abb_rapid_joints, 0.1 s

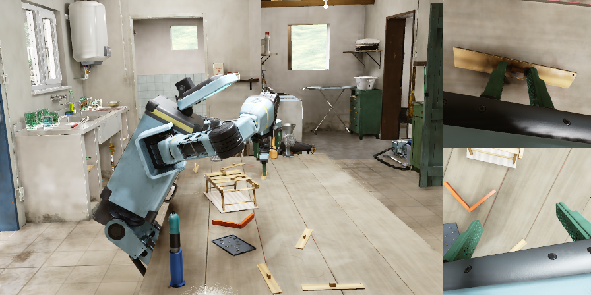R joints 137 49 -81 107 -64 89 -67, 468 -173 1063, 1 33 -94, 77 61 22, 110. L joints 107 66 -89 77 -93 78 3, 531 512 777, 0 0 -100, -15 -99 0, 32. Torso joints 358. Base. Camera 277 -1836 1416, 1 98 -20, 100 -1 -3
T_ROB_R: MoveAbsJ [137.0,49.1,-81.1,106.9,-63.8,89.4,-67.4], vmax, fine, tool0;
T_ROB_R: g_MoveTo 110.0;
T_ROB_L: MoveAbsJ [107.0,65.9,-89.0,77.4,-92.9,77.8,2.9], vmax, fine, tool0;
T_ROB_L: g_MoveTo 31.9;
Set_torso [358.3];
Set_base [0.0,0.0,0.0];

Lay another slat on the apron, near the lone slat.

T_ROB_L: g_MoveTo 0.0;
